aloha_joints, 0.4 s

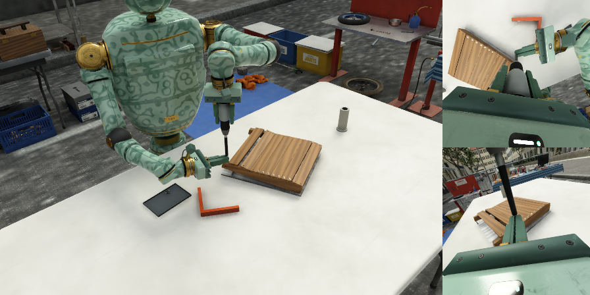R joints 38 0 -24 69 114 -82 123, 519 82 140, -1 99 -12, 100 1 0, 2. L joints 98 21 -74 86 138 -133 84, 521 91 296, 0 -1 -100, -50 -87 0, 36. Torso joints 303. Base. Camera 1468 -292 893, -77 30 -57, 40 92 -6
[1.716, 0.374, -1.299, 1.502, 2.402, -2.318, 1.457, 0.33, 0.663, -0.008, -0.411, 1.198, 1.996, -1.429, 2.144, 0.01, 0.303, 0.000, 0.000, 0.000]

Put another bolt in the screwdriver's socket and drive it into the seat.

[1.705, 0.369, -1.302, 1.502, 2.388, -2.313, 1.455, 0.24, 0.662, -0.008, -0.409, 1.200, 2.002, -1.430, 2.142, 0.00, 0.303, 0.000, 0.000, 0.000]
